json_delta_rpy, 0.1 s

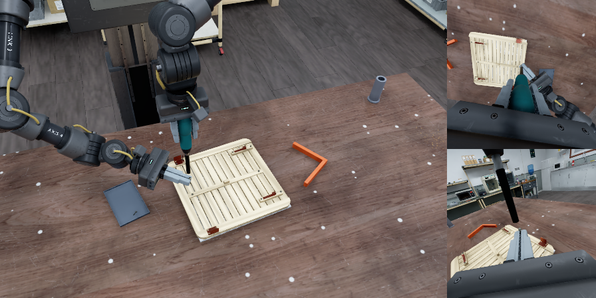R 537 33 155, 56 80 -19, 82 -58 0, 2. L 541 40 335, 0 0 -100, -1 -100 0, 34. Base. Camera 1189 -86 1007, -63 22 -74, 32 95 1

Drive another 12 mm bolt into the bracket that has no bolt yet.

{"right": {"grip": 0.03}, "left": {"position": {"x": 1.1, "y": -0.3, "z": -3.2}, "grip": 0.00}}
